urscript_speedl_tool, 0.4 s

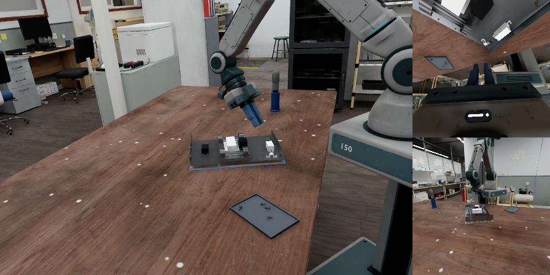R 136 361 924, 43 80 -43, 72 -1 70, 12. Base. Camera 497, -3 40 92, 100 7 0

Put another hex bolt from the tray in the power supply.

speedl(in_tool([-0.058, -0.185, 0.121, -0.14, -0.36, -0.16]), a=5)
rq_move(228)
set_base([0.000, 0.000, 0.000])
